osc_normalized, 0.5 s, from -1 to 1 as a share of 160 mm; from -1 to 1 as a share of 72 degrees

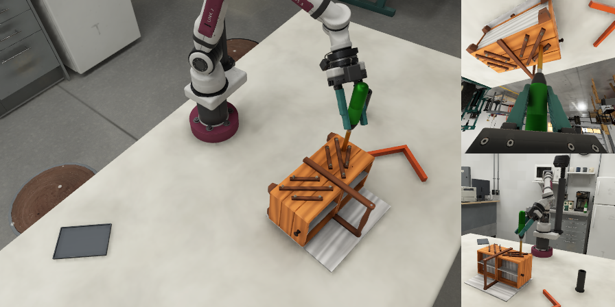R 462 28 277, 56 -38 -74, 56 83 0, 32. Camera 645 -603 921, -44 45 -78, 77 64 -6

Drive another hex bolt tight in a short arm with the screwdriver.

[0.034, -0.064, -0.003, 0.000, 0.000, 0.000, 0.96]
